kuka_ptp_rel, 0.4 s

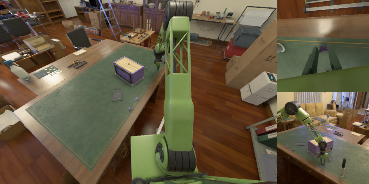R joints 7 49 94 -19 30 -59, 948 -144 42, 12 -18 -98, -92 36 -18, 28. Torso joints 580. Base. Head -5 50. Camera 17 188 737, 64 -6 -77, -9 -100 0

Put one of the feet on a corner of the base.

PTP_REL {A1 -4.96, A2 2.47, A3 -1.84, A4 -25.60, A5 12.39, A6 7.78}
GRIP(0.0)
